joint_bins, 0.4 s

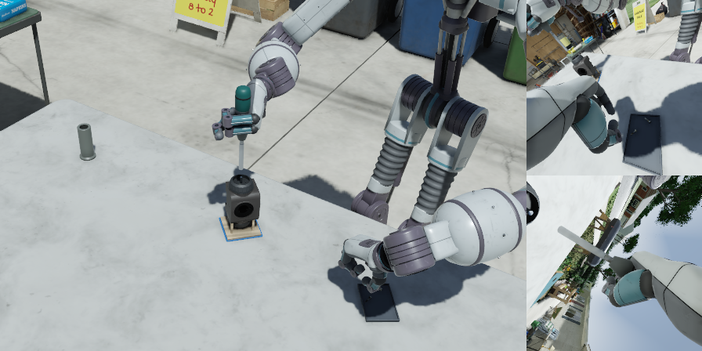R joints 34 32 -42 113 -17 -33 -33, 755 -79 340, 97 -26 -2, 26 96 3, 0, tips 48 75 129, 29 48 84, 8 48 83. L joints 41 44 -37 77 94 -82 -81, 614 311 67, -6 -6 -100, 6 100 -7, 4, tips 24 -41 133, 27 -76 135, 8 -54 92. Torso joints 563. Base. Camera 1482 913 1112, -54 -59 -60, -76 64 5

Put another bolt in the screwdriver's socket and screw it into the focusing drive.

128 128 128 128 128 128 128 0 128 128 128 128 128 128 128 128 128 124 131 124 128 119 128 105 7 128 128 128 128 128 128 128 128 128 128 128 128 128
